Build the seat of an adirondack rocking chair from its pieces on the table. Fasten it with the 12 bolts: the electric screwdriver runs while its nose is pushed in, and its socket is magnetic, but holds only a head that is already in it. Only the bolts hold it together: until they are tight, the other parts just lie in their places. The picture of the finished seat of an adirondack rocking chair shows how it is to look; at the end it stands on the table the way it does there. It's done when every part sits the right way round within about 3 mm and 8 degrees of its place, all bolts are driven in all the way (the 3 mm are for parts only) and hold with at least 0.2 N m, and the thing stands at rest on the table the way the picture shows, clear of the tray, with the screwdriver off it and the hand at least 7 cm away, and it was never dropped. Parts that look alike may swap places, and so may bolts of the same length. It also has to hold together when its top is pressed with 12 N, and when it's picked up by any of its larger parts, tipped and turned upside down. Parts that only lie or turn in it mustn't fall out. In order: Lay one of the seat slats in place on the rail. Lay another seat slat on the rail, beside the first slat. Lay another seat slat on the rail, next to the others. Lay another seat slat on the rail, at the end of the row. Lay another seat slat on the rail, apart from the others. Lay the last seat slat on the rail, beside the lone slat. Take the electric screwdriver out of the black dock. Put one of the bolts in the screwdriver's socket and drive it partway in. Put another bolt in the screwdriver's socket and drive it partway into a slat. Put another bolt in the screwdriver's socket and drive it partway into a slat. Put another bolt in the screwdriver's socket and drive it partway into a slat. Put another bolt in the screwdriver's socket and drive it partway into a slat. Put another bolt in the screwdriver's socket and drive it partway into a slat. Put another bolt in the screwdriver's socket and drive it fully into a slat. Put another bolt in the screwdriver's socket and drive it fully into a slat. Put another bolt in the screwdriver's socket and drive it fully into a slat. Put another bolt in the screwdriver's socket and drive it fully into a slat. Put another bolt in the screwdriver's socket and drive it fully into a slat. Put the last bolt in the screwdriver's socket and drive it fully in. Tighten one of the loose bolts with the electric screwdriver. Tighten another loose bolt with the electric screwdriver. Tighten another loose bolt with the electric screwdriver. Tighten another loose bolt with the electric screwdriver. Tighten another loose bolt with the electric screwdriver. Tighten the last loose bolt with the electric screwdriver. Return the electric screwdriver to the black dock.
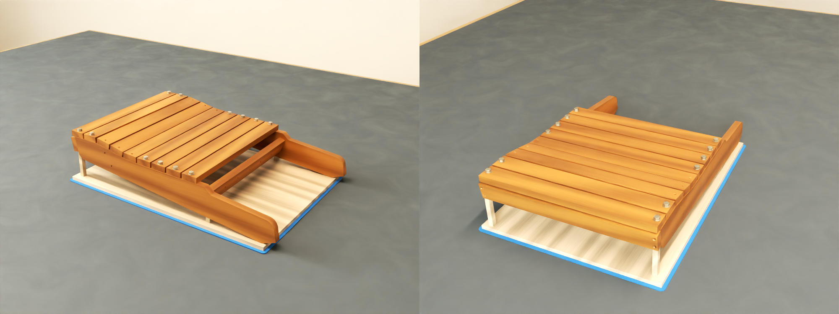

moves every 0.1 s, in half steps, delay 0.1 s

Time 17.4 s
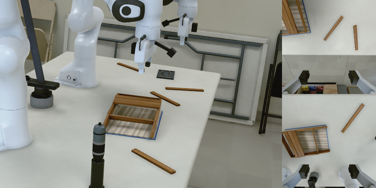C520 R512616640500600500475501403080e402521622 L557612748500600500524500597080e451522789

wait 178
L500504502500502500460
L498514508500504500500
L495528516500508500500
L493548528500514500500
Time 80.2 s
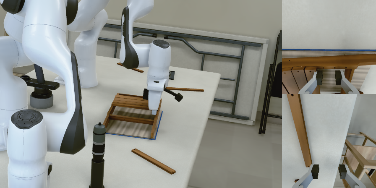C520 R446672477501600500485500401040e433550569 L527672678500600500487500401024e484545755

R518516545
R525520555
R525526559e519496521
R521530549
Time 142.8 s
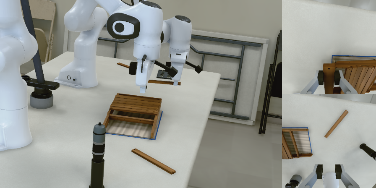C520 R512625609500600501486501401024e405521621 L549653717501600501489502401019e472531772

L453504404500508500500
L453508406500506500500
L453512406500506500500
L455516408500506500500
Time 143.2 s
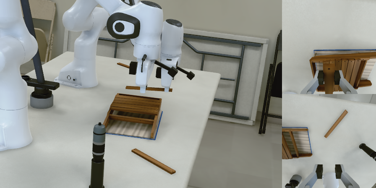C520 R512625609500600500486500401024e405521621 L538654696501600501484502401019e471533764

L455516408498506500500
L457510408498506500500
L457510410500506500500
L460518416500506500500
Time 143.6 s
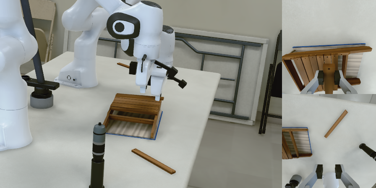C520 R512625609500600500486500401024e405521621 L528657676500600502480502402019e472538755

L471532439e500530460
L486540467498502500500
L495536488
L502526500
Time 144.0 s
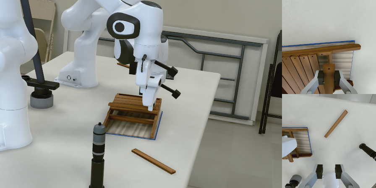C520 R512625609500600500486500401024e405521621 L523664665500600502478502403019e473545747

L502516502
L502512504
R502500500
hold
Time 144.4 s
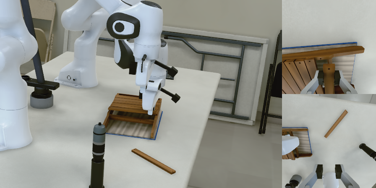C520 R512625609500600501486501401024e405521621 L523667665500600501478501403019e474547745

hold
hold
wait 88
L498504498500500502500
L498510498502500508500
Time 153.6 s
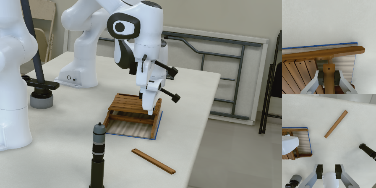C520 R512625609500600501486501401024e405521621 L523667665500600501478501403019e474547745

L498514498503500510500
L500514498502500508500
L498512498
L500510500500500502500
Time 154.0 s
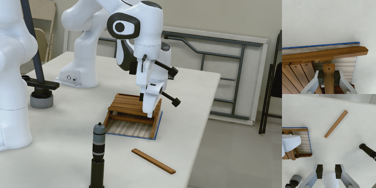C520 R512625609500600500486500401024e405521621 L523670665494600503477502403019e476549744

L502506500
L502508504
hold
L500504502
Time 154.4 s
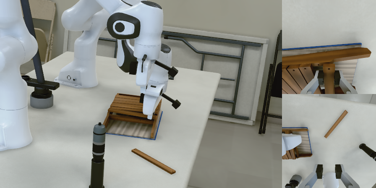C520 R512625609500600501486501401024e405521621 L523672665494600503477502403019e477550744

L498504500
hold
hold
hold
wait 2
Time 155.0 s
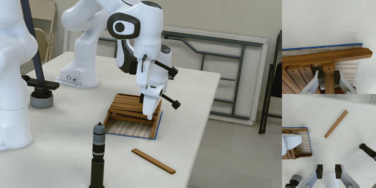C520 R512625609500600501486501401024e405521621 L523672665494600503477502403019e477550744

L500502502500500500515
L500502502500500500505
hold
hold
hold
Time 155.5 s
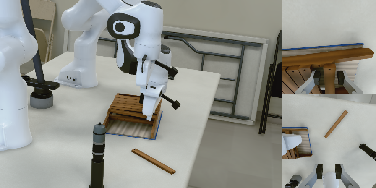C520 R512625609500600501486501401024e405521621 L523673666494600503477502403026e477550744

hold
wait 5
L500498500
L500494500
L502488498
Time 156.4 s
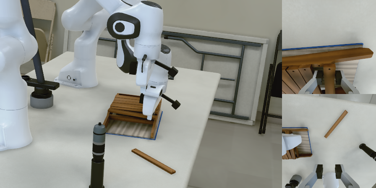C520 R512625609500600501486501401024e405521621 L523672665494600503477502403024e477550744

L502482496
L502480492500498498500
L503486476498494496500
L504494458496490494500
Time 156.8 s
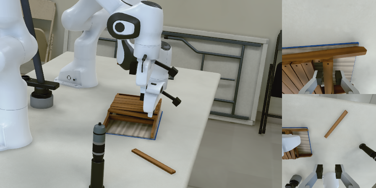C520 R512625609500600501486501401024e405521621 L523669664495600503479502402024e476549745

L506504454498488492500
L506512458498490492500
L503516478498494494500
L502516500
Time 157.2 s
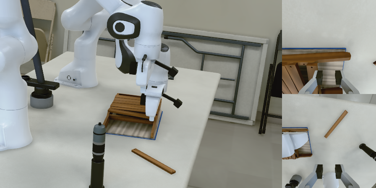C520 R512625609500600500486500401024e405521621 L524670655499600500487500401024e476553740

L503510514
L503506522
L503500520
L501500518
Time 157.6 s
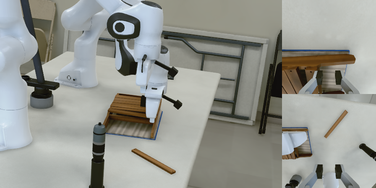C520 R512625609500600501486501401024e405521621 L525672658500600500487500401024e476553740

L501502514
L501502510
L500500506
hold
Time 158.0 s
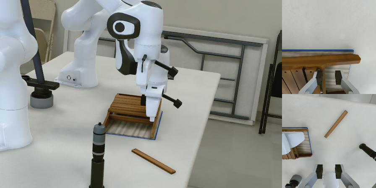C520 R512625609500600501486501401024e405521621 L525672661500600500487500401024e476552742

hold
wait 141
R498506498500502500515 L500494498
R498514494500506500500 L498484492
R493528488500512500500 L502470502
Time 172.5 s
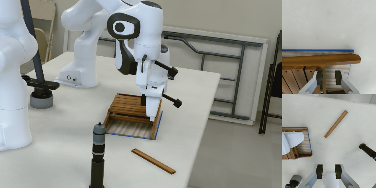C520 R512625609500600500486500401030e406521621 L525672661500600500487500401024e476551742

R491546484500520500500 L507460526
R487566479500526500500 L517458557e486458537
R485580475500532500500 L520466585
R482590471500536500500 L523472601
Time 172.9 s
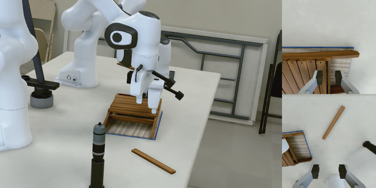C520 R510635605500600501472500404039e410522619 L527664666501600500487500401024e474545747

R480592467500536498500 L526474607
R480592467500536498500 L523472605
R480592471500536500500 L525472605
R481586475498534500500 L525472605
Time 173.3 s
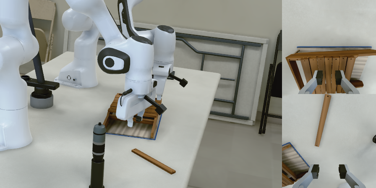C520 R506654599500600501447501415039e421525614 L532658688501600499487500401024e471536760

R483574477498530498500 L525472603
R487554483500522498500 L525472603
R491536488500514500500 L525472603
R498518492500508500500 L525472603
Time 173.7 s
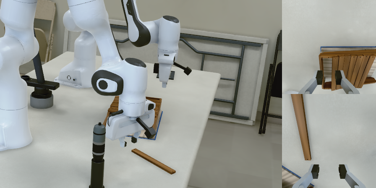C520 R503670594500600501429500429039e433530609 L538652711501600499487500401024e467529771

L525470603
L523470599500498502500
L521472587
L516480569
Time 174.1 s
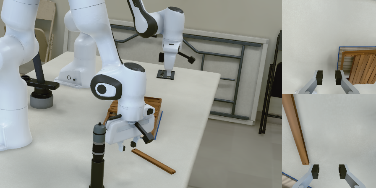C520 R502672593500600501427500432039e435532608 L543645733501600499487499401024e461525781

L512488545
L507494524
hold
hold
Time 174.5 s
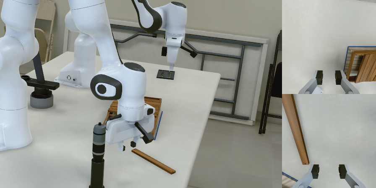C520 R502672593500600501427500432039e435532608 L546642744500600499487499401024e459524785

hold
hold
L500500500
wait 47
R502502506500500500496
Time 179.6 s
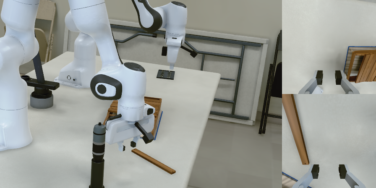C520 R502672593500600501427500432039e435532608 L546642744500600500487500401024e459524785

R507504516
R516510533
R525514553500498500506
R529520565
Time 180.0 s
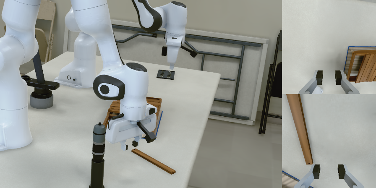C520 R505674598500600501427500432035e436532609 L546642744500600500487500401024e459524785

R532524568
R525530557
R518534535
R509534516500500498500
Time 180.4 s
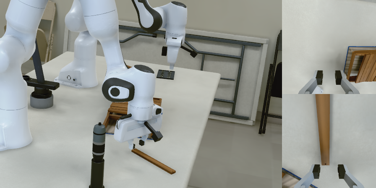C520 R511680611500600501427500431035e444536613 L546642744500600500487500401024e459524785

R502528506
R500520502
R500512500
R500506500
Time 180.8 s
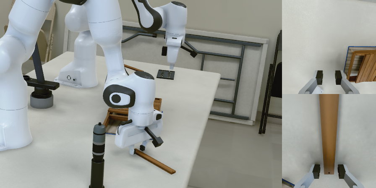C520 R512685612500600500427501431035e449541613 L546642744500600500487500401024e458524785

hold
hold
R500500500500500500464
hold
hold
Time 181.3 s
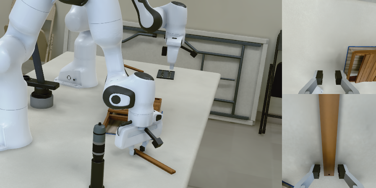C520 R512686612500600500427501431035e450541613 L546642744500600500487500401024e459524785

hold
hold
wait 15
R500498500 L500500502500498500515
R500486500 L499502512500492500500
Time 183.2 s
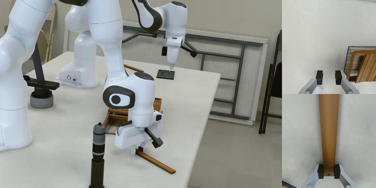C520 R512686612500600500427501431019e450541613 L546642744500600500487500401024e459524785

R500472504 L497506526500484500500
R497452518500496500500 L493510548500470500500
R492436534500494500500 L490516569500458500500
R489428559500490500500 L487522589500448498500
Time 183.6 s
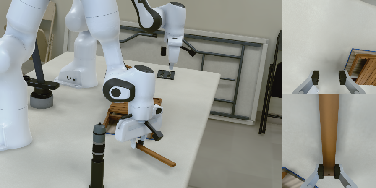C520 R511678615501600501428501430019e445537614 L545644752500600500505500400039e457523787

R486430579500488502500 L483526597500442500500
R484432587498486502500 L485526601500440500500
R481434589500486502500 L489526601502442500500
R481442593500486500500 L493524600502444500500
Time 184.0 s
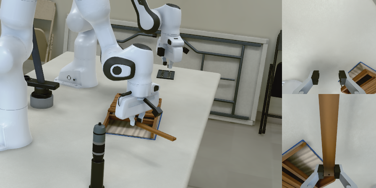C520 R508663631500600500435500424019e431529620 L542649773500600499547499412039e455522792

R479452597500484500500 L495524600500448500500
R477468601500484502500 L497522602500452500500
R477480603502484502500 L498520606502454500500
R477490605502482502500 L493518604502454500500
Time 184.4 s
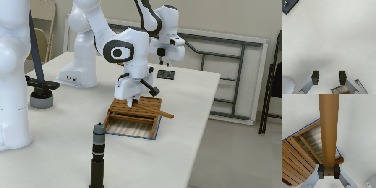C520 R504654652500600500444500417019e421525625 L541654795500600499577499437039e457523795

R482494607502482500500 L485518603502456500500
R482498607500484500500 L477518605502460500500
R480500607500484500500 L471516606500460500500
R479502605502482500500 L465514600500462500500
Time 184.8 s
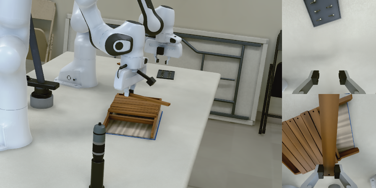C520 R499653676500600500454500411019e422526630 L537658818500600500594500465039e460524799

R479504603502482500500 L459512596502462500500
R479506605502484500500 L453514597502462500500
R482508607500484500500 L447516595500462500500
R482510607502484500500 L436518585500460502500
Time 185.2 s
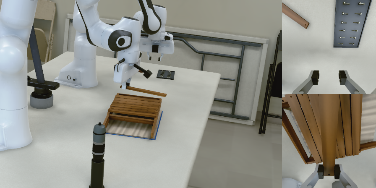C520 R495654699500600500466500406019e427529636 L528661840501600500600499494039e461524803

R483514599502484498500 L428520574502456502500
R488526573502488498500e537528526 L419520564502456500500
R492538544502492500500 L413520555502456500500
R497538518502498500500 L406520545500456502500
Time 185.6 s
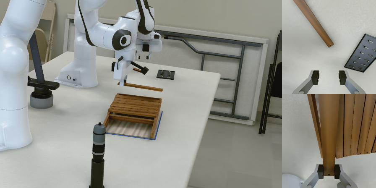C520 R492658717500600500476500403019e435535643 L512665856501600500596499526039e460525807

R498530504 L404520539500458502500
R500518498 L404520539500458500500
R500510500 L408520537502458500500
R500504500 L416520532502462502500
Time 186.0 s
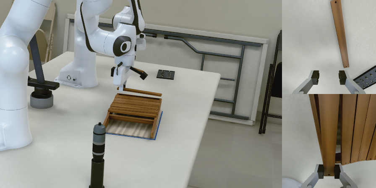C520 R491664719500600500476500403019e439538645 L491669865501600500583499556039e458525811

L429518526500468502500e521508513
L449514519500478502500
L469508512500488502500
L486504505500494502500
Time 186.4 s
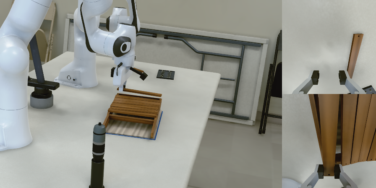C520 R491664719500600500476500403019e439538645 L477672870501600500569499572039e460526814

hold
hold
hold
hold
hold
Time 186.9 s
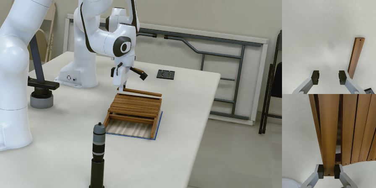C520 R491664719500600500476500403019e439538645 L476672870500600500568500574039e460526814

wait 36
R500504502
R502510504
R502516504
R502514502
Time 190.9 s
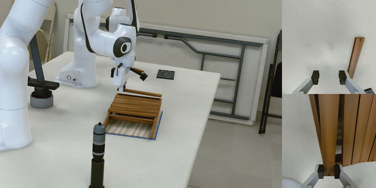C520 R491665719500600500476500403019e440539646 L476672870500600500568500573039e460526814

R502512502
R500510500
R498510498
R498506496
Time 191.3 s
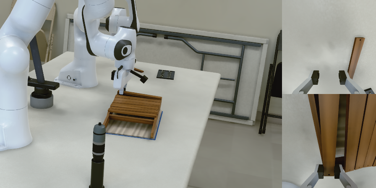C520 R492668719500600500476500403019e442541647 L476672870500600500568500573039e460526814

R500506496
R500504498
R500504500
hold
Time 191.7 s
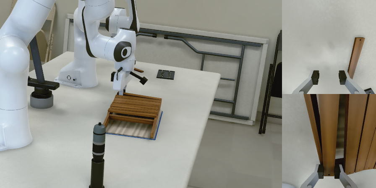C520 R492670719500600500476500403019e442541647 L476672870500600500568500573039e460526814

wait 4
R498502500500500500515
R498502500500500500505
hold
hold
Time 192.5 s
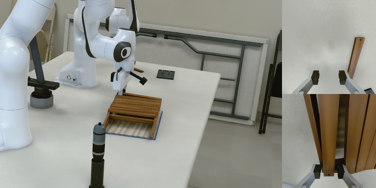C520 R491670719500600500476500403034e442541647 L476672870500600500568500573039e460526814

hold
hold
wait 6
R500496500
R500490500
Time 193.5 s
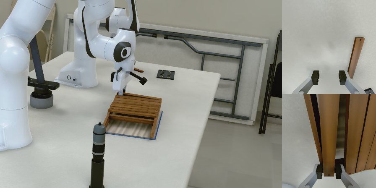C520 R491670719500600500476500403024e442541647 L476672870500600500568500573039e460526814

R500482502
R498480506500498500500
R497484520500494500500
R498492538500490500500
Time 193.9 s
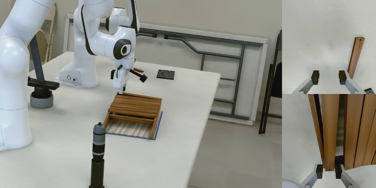C520 R491667720500600501477501403024e441540647 L476672870500600500568500573039e460526814

R499502548500488500500
R496512544500490500500
R497516526500492500500
R498516504
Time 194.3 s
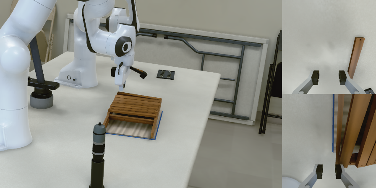C520 R491667728500600500484500401024e443543650 L476672870500600500568500573039e460526814

R499512488
R497506482
R497500480
R497500480
